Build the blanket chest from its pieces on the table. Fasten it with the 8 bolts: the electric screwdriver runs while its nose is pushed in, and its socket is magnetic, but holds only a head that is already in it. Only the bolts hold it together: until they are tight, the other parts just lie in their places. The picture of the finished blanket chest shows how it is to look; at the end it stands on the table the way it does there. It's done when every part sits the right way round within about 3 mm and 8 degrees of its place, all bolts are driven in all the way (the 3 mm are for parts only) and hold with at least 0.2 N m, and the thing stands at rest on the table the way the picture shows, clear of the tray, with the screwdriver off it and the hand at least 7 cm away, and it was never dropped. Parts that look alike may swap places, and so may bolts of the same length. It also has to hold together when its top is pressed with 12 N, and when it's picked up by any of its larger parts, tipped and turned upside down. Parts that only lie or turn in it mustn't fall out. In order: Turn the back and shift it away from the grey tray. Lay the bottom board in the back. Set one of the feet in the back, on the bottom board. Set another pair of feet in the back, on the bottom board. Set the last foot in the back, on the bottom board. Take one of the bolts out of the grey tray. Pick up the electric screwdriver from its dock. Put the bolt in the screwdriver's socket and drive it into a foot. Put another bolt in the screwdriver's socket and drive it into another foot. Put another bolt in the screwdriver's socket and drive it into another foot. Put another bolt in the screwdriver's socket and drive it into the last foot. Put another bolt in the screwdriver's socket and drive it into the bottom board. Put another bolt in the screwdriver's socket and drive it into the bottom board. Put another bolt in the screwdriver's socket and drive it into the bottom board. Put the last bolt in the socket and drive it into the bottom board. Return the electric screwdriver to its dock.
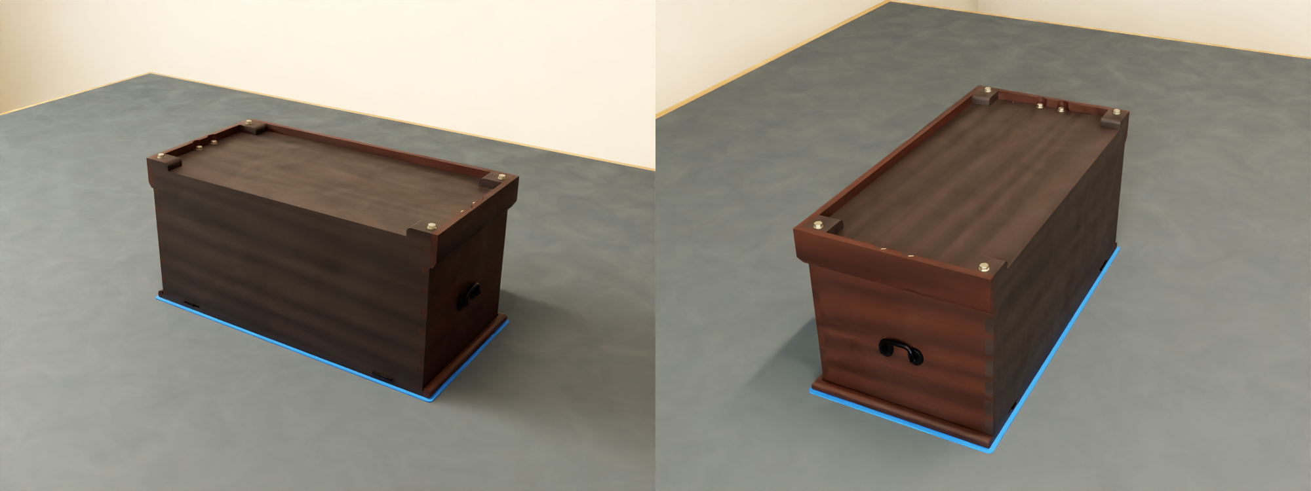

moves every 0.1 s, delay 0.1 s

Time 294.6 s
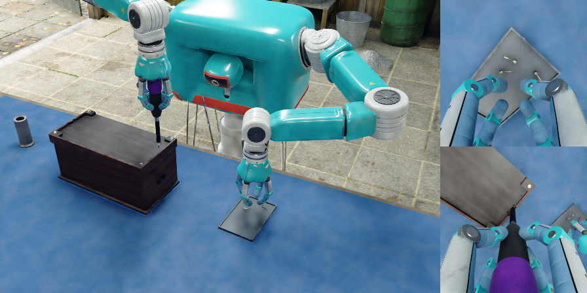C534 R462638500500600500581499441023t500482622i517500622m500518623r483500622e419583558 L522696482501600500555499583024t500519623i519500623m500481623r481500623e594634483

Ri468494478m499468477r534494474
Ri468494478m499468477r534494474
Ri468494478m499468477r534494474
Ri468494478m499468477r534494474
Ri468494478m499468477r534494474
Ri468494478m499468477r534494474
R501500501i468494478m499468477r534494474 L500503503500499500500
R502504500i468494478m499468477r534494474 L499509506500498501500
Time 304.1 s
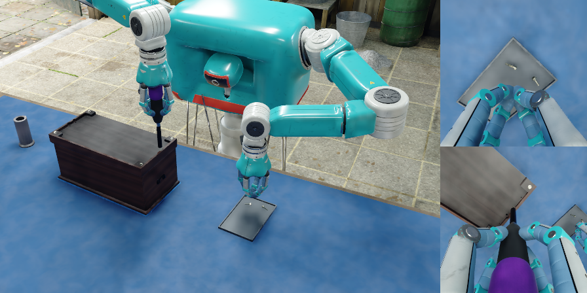C534 R462642500500600499581499441023t500482622i517500622m500518622r483500622e418585558 L521695485500600500553500585000t500505624i506500624m500495623r493500624e593633483

Ri469494479m498468477r534495474
Ri469494479m498468477r534495474
R500500501i469494479m498468477r534495474
R500497501i469494479m498468477r534495474
R501495501i469494479m498468477r534495474
R501496501t500524485i469494479m498468477r534495474
Ri469494479m498468477r535495474
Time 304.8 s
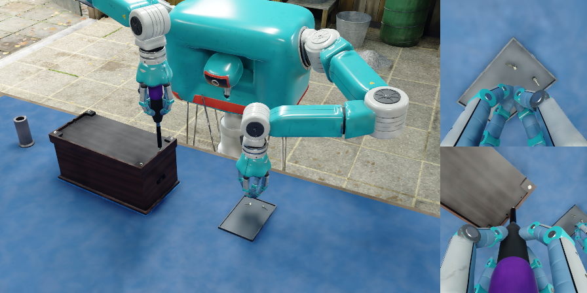C534 R462641500500600500581500441023t500482622i517500622m500518622r483500622e419585558 L521695485500600500553500585000t500505624i506500624m500495623r493500624e593633483

R500499501i469494479m498468477r535495474
R500501501i469494479m498468477r534495474
R500502501i469494479m498468477r534495474
R500501501i469494479m498468477r534495474
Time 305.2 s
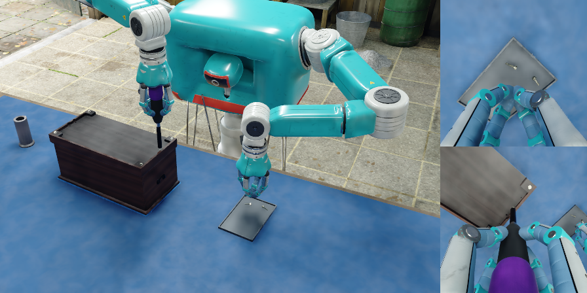C534 R462642500500600500581499441023t500482622i517500622m500518622r483500622e418585558 L521695485500600500553500585000t500505624i506500624m500495623r493500624e593633483

Ri469494479m498468477r535495474
Ri469494479m498468477r535495474
Ri469494479m498468477r534495474
Ri469494479m498468477r534495474
Ri469494479m498468477r534495474
R501498501i469494479m498468477r535495474
R501500501i469494479m498468477r535495474
R501501501i469494479m498468477r534495474
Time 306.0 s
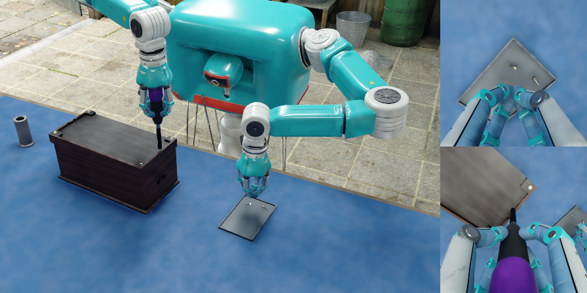C534 R462643500500600500581499441023t500482622i517500622m500518622r483500622e418585557 L521695485500600500553500585000t500505624i506500624m500495623r493500624e594633483

R500503501i469494479m498468477r534495474
R500503501i469494479m498468477r534495474
R501504501t500523486i469494479m498468477r534495474
R500506501i469494479m498468477r534495474e501501499 L500499501
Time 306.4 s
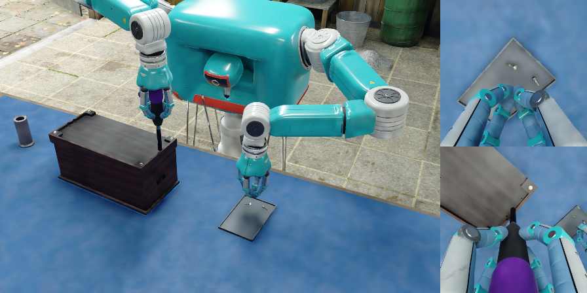C534 R462644500500600499581499441023t500482622i517500622m500518622r483500622e418586557 L521694485500600500553500585000t500505624i506500624m500495623r493500624e594633483

R500506501501500500500i469494479m498468477r534495474
Ri469494479m498468477r534495475
R500504501i469494480m498468477r533495476
Ri469494480m498468477r533495476
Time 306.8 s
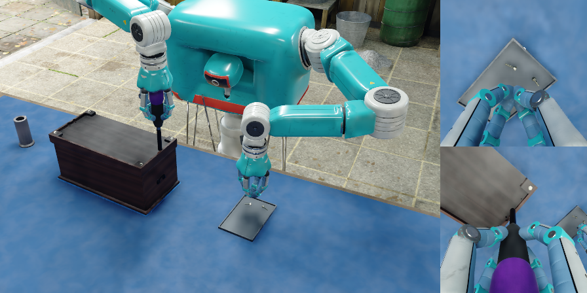C534 R462645500501600500581499441023t500482622i517500622m500518622r483500622e418586557 L521695485500600500553500585000t500505624i506500624m500495623r493500624e593633483

Ri469494479m498468477r534495475
R500504501i469494480m498468477r534495475
Ri469494479m498468477r534495475
R500504501i469494479m498468477r534495475
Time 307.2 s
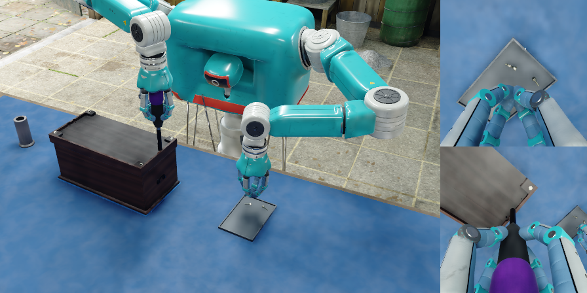C534 R462645500501600500581499441023t500482622i517500622m500518622r483500622e418586557 L521695485500600500553500585000t500505624i506500624m500495623r493500624e593633483

Ri469494479m498468477r534495475
R500504501i469494479m498468477r534495475
Ri469494479m498468477r534495475
Ri469494479m498468477r534495475
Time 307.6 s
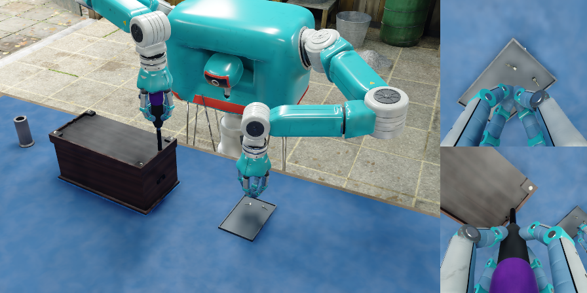C534 R462645500501600500581499441023t500482622i517500622m500518622r483500622e418586557 L521695485500600500553500585000t500505624i506500624m500495623r493500624e593633483

R500504501i469494479m498468477r534495475
Ri469494479m498468477r534495475
Ri469494479m498468477r534495475
R500504501i469494479m498468477r534495475
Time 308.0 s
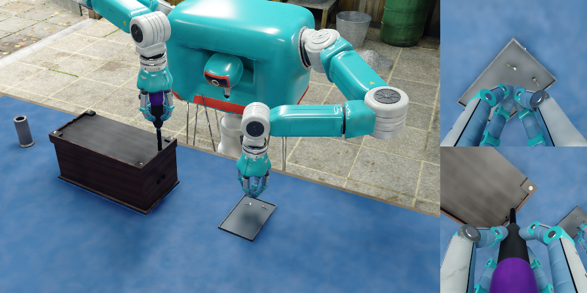C534 R462645500501600500581499441023t500482622i517500622m500518622r483500622e418586557 L521695485500600500553500585000t500505624i506500624m500495623r493500624e593633483

Ri469494479m498468477r534495475
R500504501i469494479m498468477r534495475
Ri469494479m498468477r534495475
R500505501i469494479m498468477r534495475
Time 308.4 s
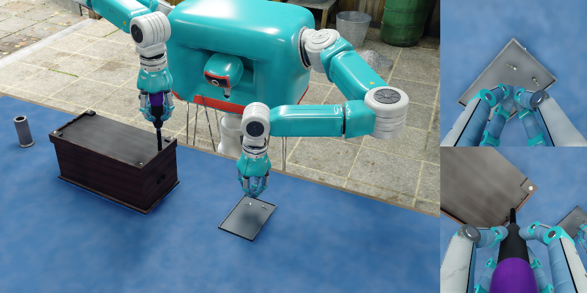C534 R462646500501600500581499441023t500482622i517500622m500518622r483500622e418586557 L521695485500600500553500585000t500505624i506500624m500495623r493500624e593633483

Ri469494479m498468477r534495475
Ri469494479m498468477r534495475
Ri469494479m498468477r534495475
Ri469494479m498468477r534495475
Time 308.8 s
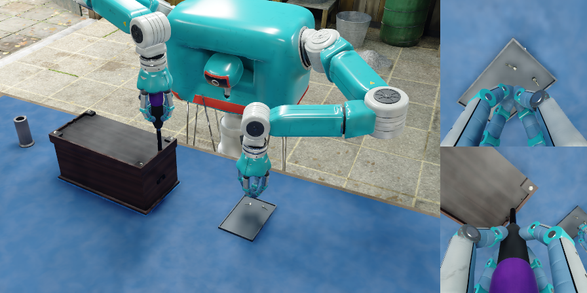C534 R462646500501600500581499441023t500482622i517500622m500518622r483500622e418586557 L521695485500600500553500585000t500505624i506500624m500495623r493500624e593633483

Ri469494480m498468477r534495475
Ri469494479m498468477r534495475
R500505501i469494479m498468477r534495475
Ri469494479m498468477r534495475
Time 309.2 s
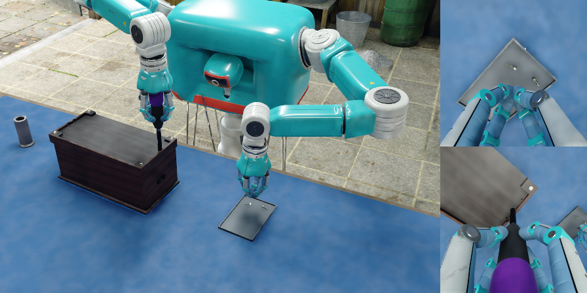C534 R462646500501600500581499441023t500482622i517500622m500518622r483500622e418586557 L521695485500600500553500585000t500505624i506500624m500495623r493500624e593633483

Ri469494480m498468477r534495476
Ri469494480m498468477r534495476
Ri469494480m498468477r534495475
Ri469494480m498468477r534495475
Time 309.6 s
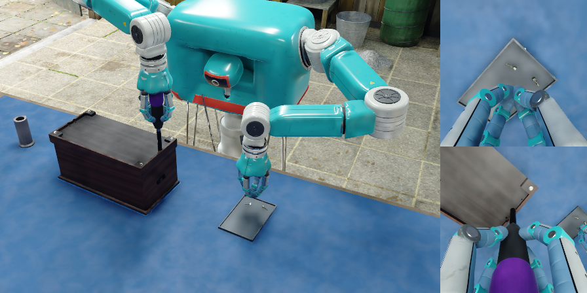C534 R462646500501600500581499441023t500482622i517500622m500518622r483500622e418586557 L521695485500600500553500585000t500505624i506500624m500495623r493500624e593633483

Ri469494480m498468477r534495475
Ri469494479m498468477r534495475
Ri469494479m498468477r534495475
Ri469494479m498468477r534495475
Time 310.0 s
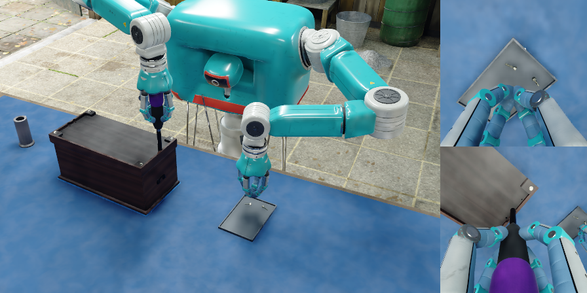C534 R462646500501600500581499441023t500482622i517500622m500518622r483500622e418586557 L521695485500600500553500585000t500505624i506500624m500495623r493500624e593633483

Ri469494480m498468477r534495475
Ri469494480m498468477r533495476
Ri469494480m498468477r533495476
Ri469494480m498468477r533495476
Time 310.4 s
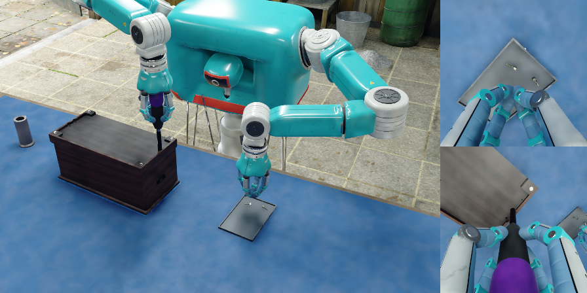C534 R462646500501600500581499441023t500482622i517500622m500518622r483500622e418586557 L521695485500600500553500585000t500505624i506500624m500495623r493500624e593633483

Ri469494479m498468477r534495475
Ri469494479m498468477r534495475
Ri469494480m498468477r534495476
Ri469494480m498468477r533495476
Ri469494480m498468477r533495476
Ri469494479m498468477r534495475
Ri469494479m498468477r534495475
Ri469494479m498468477r534495475
R501502501i469494480m498468477r533495476 L498497500
R501500501i469494480m498468477r533495476 L494493500500502502500
R500497501500500499500i469494480m498468477r533495476 L487488500500504505500
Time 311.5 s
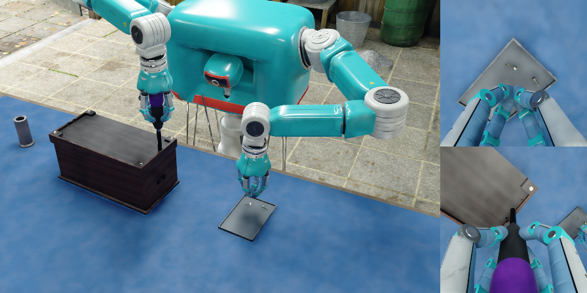C534 R462646500500600500581499441023t500482622i517500622m500518622r483500622e418586557 L521694485500600500553500585000t500505624i506500624m500495623r493500624e593633482

R499491500500500498500i469494479m498468477r534495475 L479481500501506509500
R496484499499500495500i469494479m498468476r534495474 L472474500501509512500
R490475497497500488500t500524484i469494479m498468477r535495474 L466468500501511515500
R484475495496500480500i469494479m498468477r534495474e470507514 L462465501500511516500
